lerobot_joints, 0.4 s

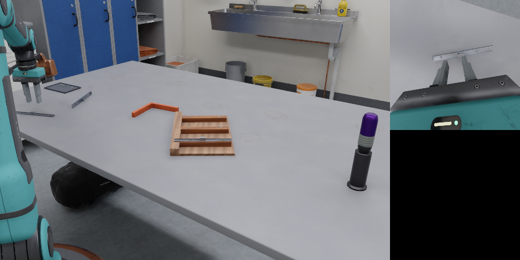R joints -73 5 108 0 67 28, 242 599 66, 0 0 -100, -72 70 -1, 32. Base. Camera 40 -858 526, 49 77 -41, 84 -54 -1
{"j1.pos": -73.4, "j2.pos": 5.5, "j3.pos": 107.9, "j4.pos": -0.2, "j5.pos": 66.6, "j6.pos": 27.6, "grip.pos": 29, "forward.pos": 0.0, "left.pos": 0.0, "turn_left.pos": 0.0}

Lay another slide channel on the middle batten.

{"j1.pos": -74.5, "j2.pos": 7.4, "j3.pos": 108.7, "j4.pos": 0.1, "j5.pos": 63.9, "j6.pos": 31.0, "grip.pos": 29, "forward.pos": 0.0, "left.pos": 0.0, "turn_left.pos": 0.0}
